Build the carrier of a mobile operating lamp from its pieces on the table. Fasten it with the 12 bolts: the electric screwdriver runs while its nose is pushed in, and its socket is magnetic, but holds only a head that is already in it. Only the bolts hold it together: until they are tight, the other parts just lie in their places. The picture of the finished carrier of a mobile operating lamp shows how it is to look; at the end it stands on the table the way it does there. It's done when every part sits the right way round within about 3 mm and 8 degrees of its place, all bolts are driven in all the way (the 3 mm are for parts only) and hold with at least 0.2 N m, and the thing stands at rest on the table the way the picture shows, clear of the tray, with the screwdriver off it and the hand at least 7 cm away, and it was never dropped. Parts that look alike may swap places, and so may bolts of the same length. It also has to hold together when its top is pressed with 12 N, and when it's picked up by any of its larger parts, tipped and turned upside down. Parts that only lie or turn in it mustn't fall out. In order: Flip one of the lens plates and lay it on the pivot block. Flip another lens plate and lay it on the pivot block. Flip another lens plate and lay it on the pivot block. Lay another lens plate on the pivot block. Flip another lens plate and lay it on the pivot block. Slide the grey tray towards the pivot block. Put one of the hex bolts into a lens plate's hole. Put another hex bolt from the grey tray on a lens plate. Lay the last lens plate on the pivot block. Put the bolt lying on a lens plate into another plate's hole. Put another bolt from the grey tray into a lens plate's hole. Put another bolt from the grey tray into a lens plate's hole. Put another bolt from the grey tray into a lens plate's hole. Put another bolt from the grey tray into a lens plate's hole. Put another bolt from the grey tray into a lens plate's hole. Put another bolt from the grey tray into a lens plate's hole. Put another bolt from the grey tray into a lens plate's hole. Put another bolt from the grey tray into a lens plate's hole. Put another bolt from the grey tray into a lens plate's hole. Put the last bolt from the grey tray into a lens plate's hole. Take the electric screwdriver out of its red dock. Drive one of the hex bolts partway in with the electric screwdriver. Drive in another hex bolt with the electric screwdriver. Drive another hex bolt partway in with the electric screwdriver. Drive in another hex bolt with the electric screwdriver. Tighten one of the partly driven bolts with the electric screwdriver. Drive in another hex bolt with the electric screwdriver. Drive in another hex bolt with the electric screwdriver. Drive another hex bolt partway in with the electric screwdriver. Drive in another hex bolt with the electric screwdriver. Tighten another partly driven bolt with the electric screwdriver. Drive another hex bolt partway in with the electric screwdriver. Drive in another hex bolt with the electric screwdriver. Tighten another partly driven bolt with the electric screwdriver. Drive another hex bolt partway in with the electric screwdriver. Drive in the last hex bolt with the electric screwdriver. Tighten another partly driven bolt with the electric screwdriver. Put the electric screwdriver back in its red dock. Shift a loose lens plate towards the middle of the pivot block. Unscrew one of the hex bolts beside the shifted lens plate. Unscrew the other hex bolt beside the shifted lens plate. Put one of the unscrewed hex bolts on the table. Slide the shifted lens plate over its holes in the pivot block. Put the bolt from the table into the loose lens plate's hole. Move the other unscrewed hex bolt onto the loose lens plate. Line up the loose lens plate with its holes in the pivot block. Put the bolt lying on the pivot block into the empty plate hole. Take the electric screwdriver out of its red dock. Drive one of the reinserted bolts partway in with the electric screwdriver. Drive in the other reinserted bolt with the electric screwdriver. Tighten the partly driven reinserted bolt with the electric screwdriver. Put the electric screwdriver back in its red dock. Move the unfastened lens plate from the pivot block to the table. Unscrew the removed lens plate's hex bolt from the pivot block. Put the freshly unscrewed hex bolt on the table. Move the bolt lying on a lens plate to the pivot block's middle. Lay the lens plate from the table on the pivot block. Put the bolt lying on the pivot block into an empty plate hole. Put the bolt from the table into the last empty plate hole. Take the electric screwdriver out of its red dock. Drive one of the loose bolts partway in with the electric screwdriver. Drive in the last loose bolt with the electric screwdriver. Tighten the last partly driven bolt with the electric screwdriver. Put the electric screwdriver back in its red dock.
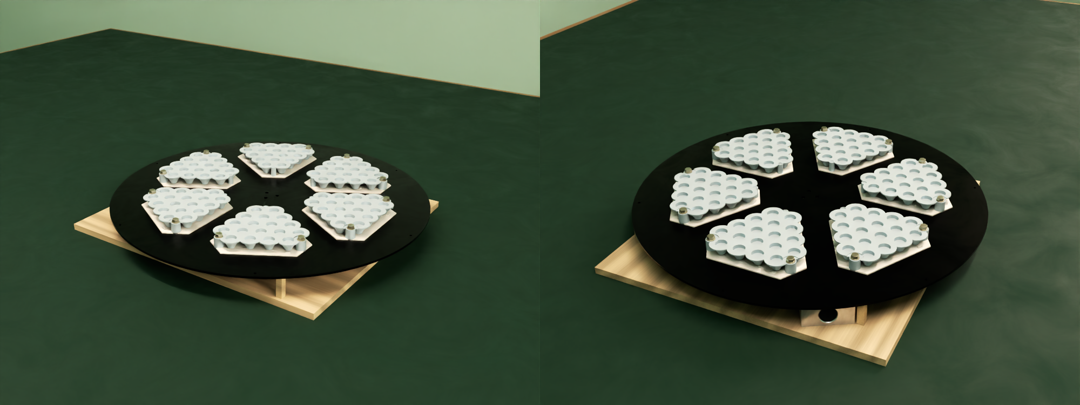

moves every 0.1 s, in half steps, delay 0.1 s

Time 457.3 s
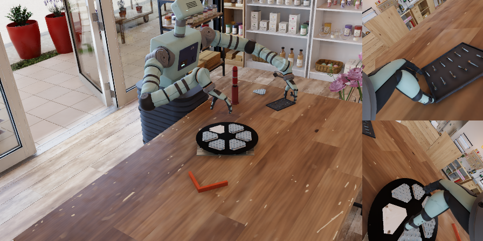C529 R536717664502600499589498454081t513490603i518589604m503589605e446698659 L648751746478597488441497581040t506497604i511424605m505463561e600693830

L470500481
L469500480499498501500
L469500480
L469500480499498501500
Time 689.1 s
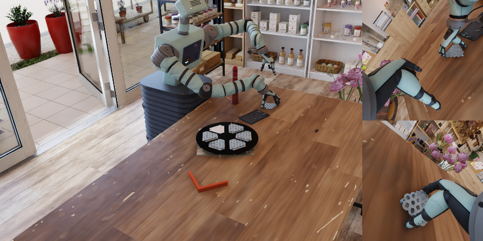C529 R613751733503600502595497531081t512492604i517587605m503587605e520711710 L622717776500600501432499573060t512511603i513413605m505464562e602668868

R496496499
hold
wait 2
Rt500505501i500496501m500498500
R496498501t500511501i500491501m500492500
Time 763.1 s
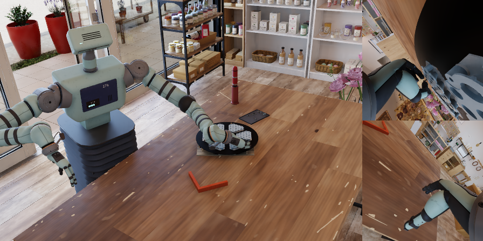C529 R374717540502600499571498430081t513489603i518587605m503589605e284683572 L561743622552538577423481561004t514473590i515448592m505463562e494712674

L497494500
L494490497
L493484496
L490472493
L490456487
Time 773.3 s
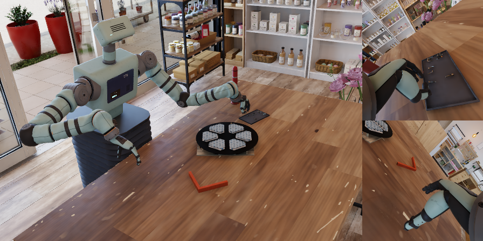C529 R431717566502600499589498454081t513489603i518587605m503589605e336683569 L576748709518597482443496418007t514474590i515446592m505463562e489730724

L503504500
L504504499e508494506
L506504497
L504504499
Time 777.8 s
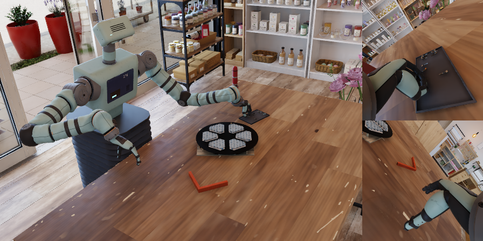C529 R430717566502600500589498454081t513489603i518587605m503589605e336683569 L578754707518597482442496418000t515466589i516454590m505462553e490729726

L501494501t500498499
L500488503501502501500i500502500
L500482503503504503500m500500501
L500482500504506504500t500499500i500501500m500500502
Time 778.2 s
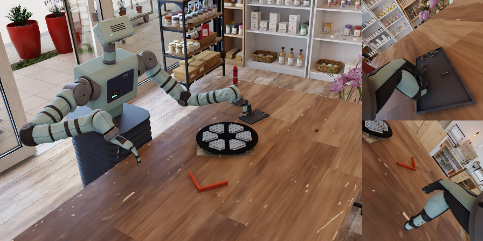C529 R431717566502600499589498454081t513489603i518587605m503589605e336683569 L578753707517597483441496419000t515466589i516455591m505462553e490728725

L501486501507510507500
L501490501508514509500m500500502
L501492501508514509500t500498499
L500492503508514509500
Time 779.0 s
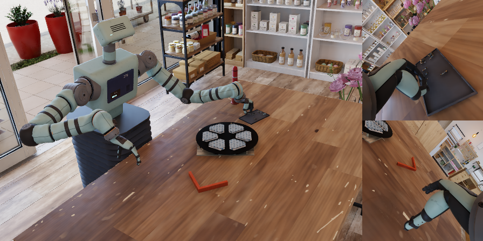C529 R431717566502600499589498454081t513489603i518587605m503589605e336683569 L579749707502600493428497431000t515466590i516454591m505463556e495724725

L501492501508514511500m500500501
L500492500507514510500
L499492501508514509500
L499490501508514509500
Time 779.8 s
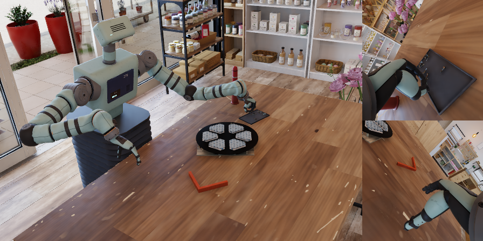C529 R431717566502600499589498454081t513489603i518587605m503589605e336683569 L580746707487599508416493447000t515466590i516454591m505463557e499719723

L499492501510514507500
L499492501510514507500t500499500
L500492500511514506500
L500492500513512504500
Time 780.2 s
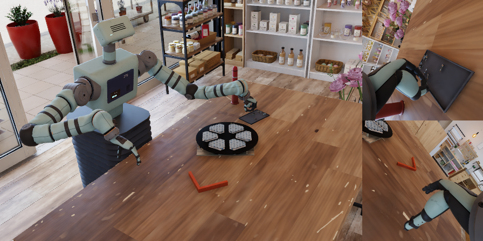C529 R431717566502600499589498454081t513489603i518587605m503589605e336683569 L580745707483597517411492456000t515466590i516454591m505463557e501717723

L499490501511512503500i500502499
L499490501510514504500
L499492501511514506500
L499494501511514506500
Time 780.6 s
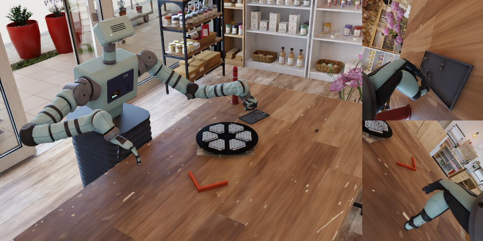C529 R431717566502600499589498454081t513489603i518587605m503589605e336683569 L581744707482594528407493464000t515466590i516455591m506463557e502716723

L499492499511514506500
L499490499511514503500
L499490501511514503500
L500492503511512506500
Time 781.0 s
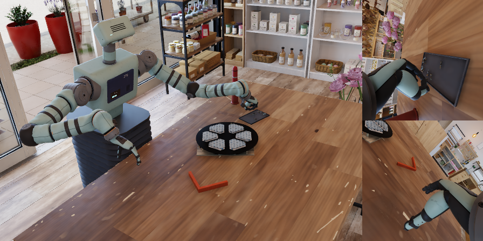C529 R431717566502600499589498454081t513489603i518587605m503589605e336683569 L581742707482591538404492474000t515466590i516455591m506463557e502715723

L500490500511512506500e510486502
L500490500511514503500
L500492503513514504500
L499492501511514506500
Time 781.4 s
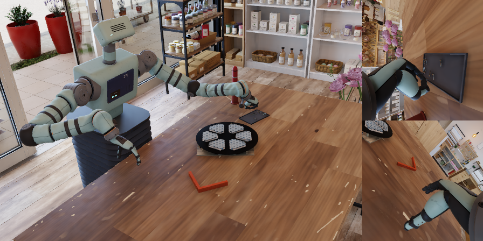C529 R431717566502600500589498454081t513489603i518587605m503589605e336683569 L581741707483586549402490483000t515466590i516455591m506463557e504713724

L497492500510514504500
L497492500511512503500
L497492500513512502500
L499492501513514502500
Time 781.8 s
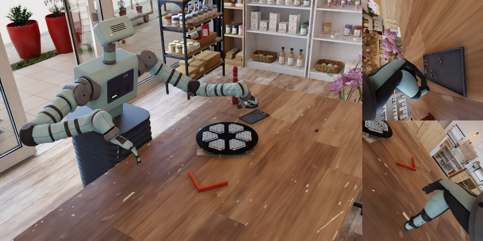C529 R431717566502600499589498454081t513489603i518587605m503589605e336683569 L581740706486580558401488492000t515466590i516455591m506463557e504713724

L499494501513514502500
L499494501511514500500
L499492501513514499500
L497492500513512499500
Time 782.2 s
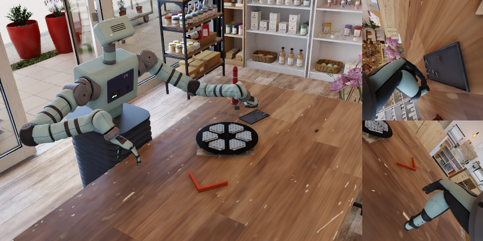C529 R431717566502600499589498454081t513489603i518587605m503589605e336683569 L582739706492574567401488502000t515466590i516455591m506463557e504713726

L497492500511512500500
L497492500511514500500
L496494501513514499500
L497494503513514499500
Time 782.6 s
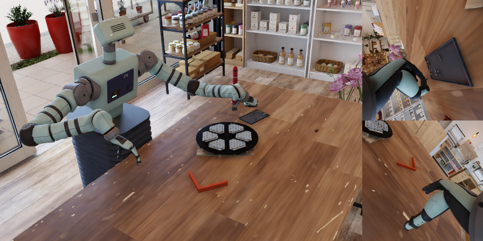C529 R431717566502600500589498454081t513489603i518587605m503589605e336683569 L582737706500567574401488511000t515466590i516455591m506463557e503714728

L499494501513514499500
L499492501513512499500
L499492501513512499500
L499492501511514500500
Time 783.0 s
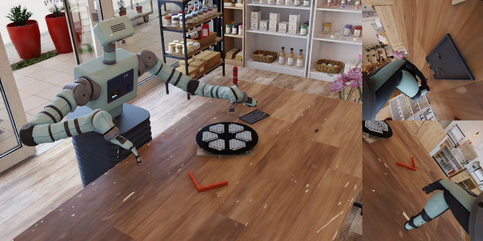C529 R431717566502600499589498454081t513489603i518587605m503589605e336683569 L582736706508559580403487520000t515466590i516455591m506463557e503714730

L497492503511514500500
L497492503513514499500
L497492503513514499500
L497490503510514499500
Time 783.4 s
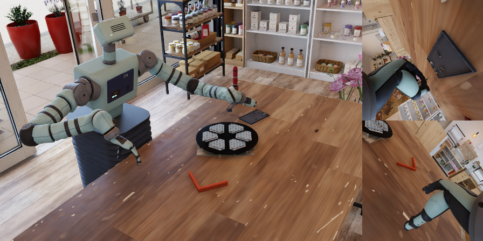C529 R431717566502600499589498454081t513489603i518587605m503589605e336683569 L582735705518551584405485529000t515466590i516455591m506463557e503714734

L499490501506514500500
L499486501503516500500
L500484503501518501500
L500486503500518500500e505486528
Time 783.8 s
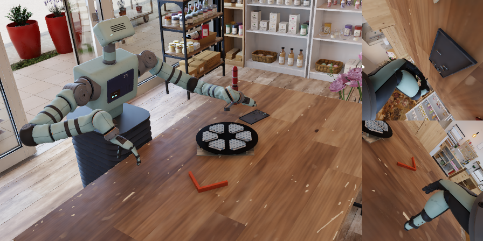C529 R431717566502600500589498455081t513489603i518587605m503589605e336683569 L582732705528548583410484540000t515466590i516455591m506463557e503713739

L500486503500518500500
L501488504500518500500
L503492503500518500500
L501496501500518500500
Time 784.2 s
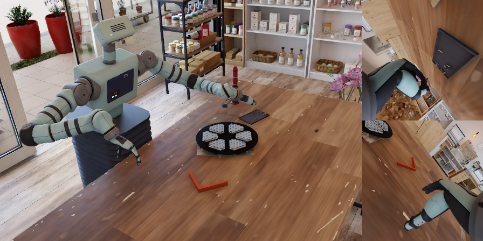C529 R431717566502600500589498454081t513489603i518587605m503589605e336683569 L583730705540547579416484552000t515466590i516455591m506463557e504710746

L501498501500518500500
L503500503499518501500
L500500503499518501500
L500500503499518499500
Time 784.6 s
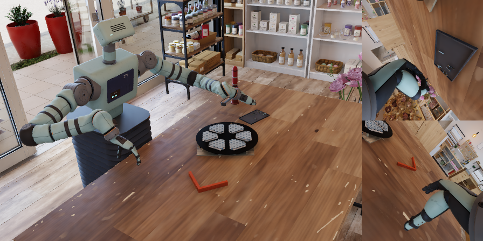C529 R431717566502600500589498454081t513489603i518587605m503589605e336683569 L583731705550548572424483563000t515465590i516455591m506463557e503708753

L501500501499518499500
L501500501500516500500
L500500503500512500500
L499498501500508500500
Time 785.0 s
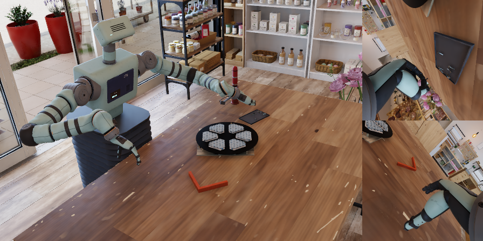C529 R431717566502600499589498454081t513489603i518587605m503589605e336683569 L584731705559547565433484572000t515465590i516455591m506463557e503706757

hold
hold
hold
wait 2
B500499496
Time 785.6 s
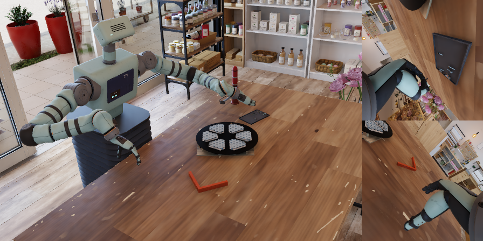C529 R431717566502600499589498454081t513489603i518587605m503589605e336683569 L584731705561547564435484574000t515465590i516455591m506463557e503705758

B501495484
B502490468
B502485453
L494494494 B502481443
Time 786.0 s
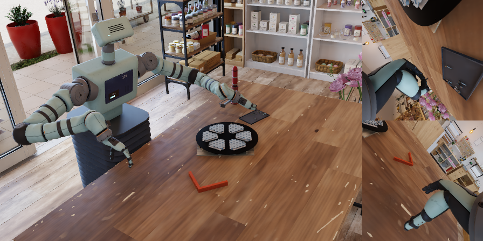C529 R417717559502600499584498446081t513489603i518587605m503589605e322683571 L582732683566548558442484580000t515465590i516455591m506463557e506705744

B502480438
B502481440
B502483447
B501487460
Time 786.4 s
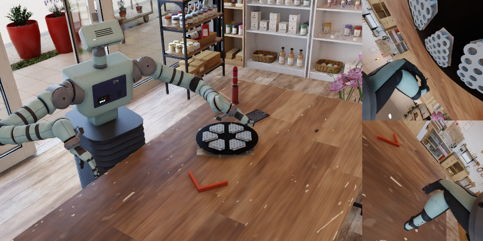C529 R386717549502600499574498432081t513489603i518587605m503589605e296683577 L571731641576547545457484589000t515465590i516455591m506463557e508706715

B501493477
hold
hold
hold
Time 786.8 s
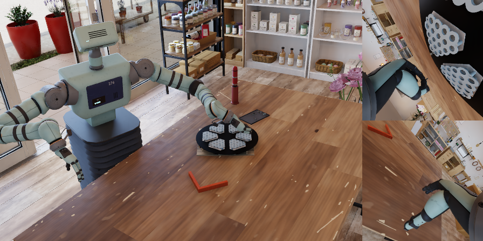C529 R380717547502600499571498429081t513489603i518587605m503589605e291683580 L569732632577547542461484590000t515465590i516455591m506463557e508705708

hold
hold
hold
hold
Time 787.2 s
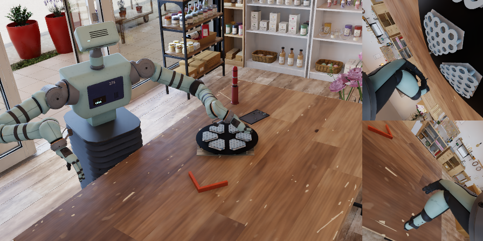C529 R380717547502600499571498429081t513489603i518587605m503589605e291683580 L568731632577547542461484590000t515465590i516455591m506463557e508706708

hold
hold
hold
hold
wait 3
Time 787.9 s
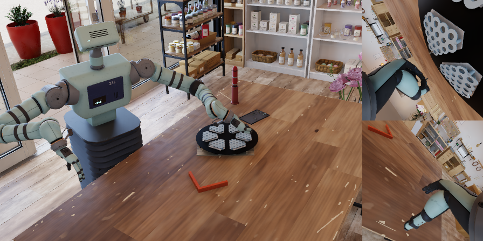C529 R380717547502600499571498429081t513489603i518587605m503589605e291683579 L569732632577547542461484590000t515465590i516455591m506463557e508706708

hold
L499502501
L497508500
L497516500
L494524500
L494526500
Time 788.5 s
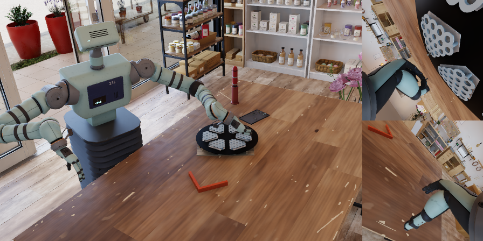C529 R380717547502600499571498429081t513489603i518587605m503589605e291683580 L568735632577547542461484590000t515465590i516455591m506463557e507707708

L497524500
L499518501
L497510500
L497504500
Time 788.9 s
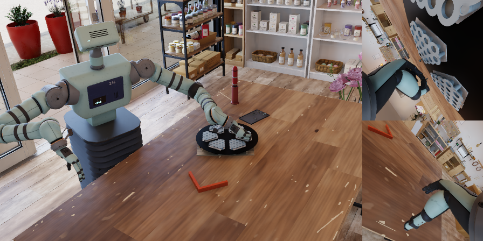C529 R380717547502600499571498429081t513489603i518587605m503589605e291683580 L568740632577547542461484590000t515465590i516455591m506463557e506709707

hold
hold
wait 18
L500498503
L501500504
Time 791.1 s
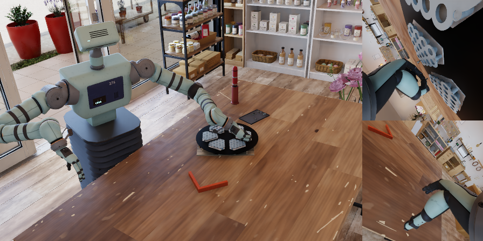C529 R380717547502600499571498429081t513489603i518587605m503589605e291683580 L568741632577547542461484590000t515465590i516455591m506463557e506709707

L501500504
L500500503
hold
L499498501
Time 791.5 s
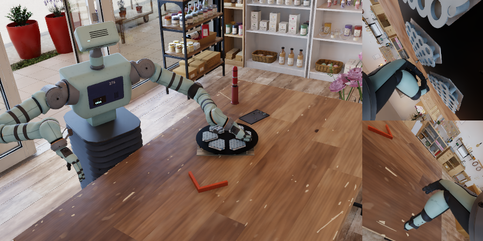C529 R380717547502600499571498429081t513489603i518587605m503589605e291683580 L568742632577547542461484590000t515465590i516455591m506463557e506709707

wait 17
L499500501
L501500501
L501500501
L501498501
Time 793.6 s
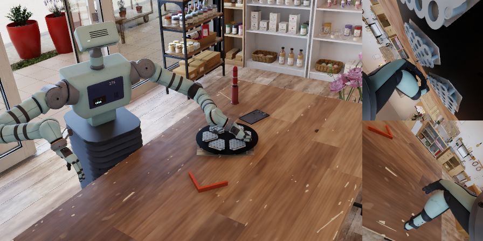C529 R380717547502600499571498429081t513489603i518587605m503589605e291683580 L568742632577547542461484590000t515465590i516455591m506463557e506710707

L501498501
L501498501
L500498500
L500500500
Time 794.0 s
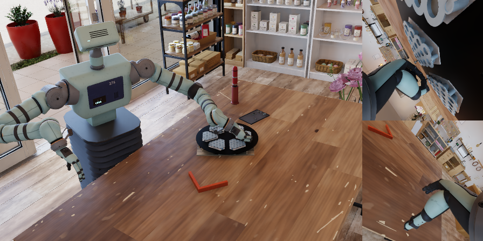C529 R380717547502600499571498429081t513489603i518587605m503589605e291683580 L569742632577547542461484590000t515465590i516455591m506463557e506710707

L499500501500500497500
L499498501499502493500
L497498503497502491500
L499498504497500494500
